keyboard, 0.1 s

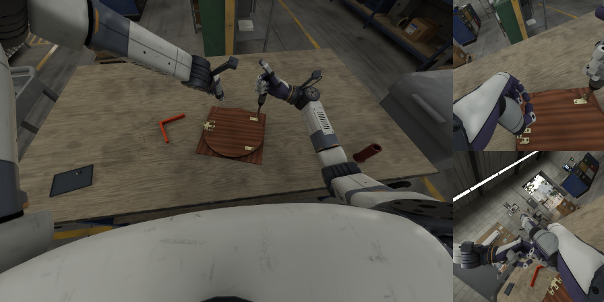R 96 363 483, -91 -9 -41, -39 -17 90, 0, tips 68 94 80, 22 35 64, 5 32 59, -12 29 55, -28 36 67. L -16 427 493, 34 94 5, 13 0 -99, 0, tips 18 -38 106, 19 -57 108, 6 -43 74, -10 -40 66, -21 -39 59. Base. Camera 605, 0 87 50, 100 0 0

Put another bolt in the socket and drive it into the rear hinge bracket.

R> f3
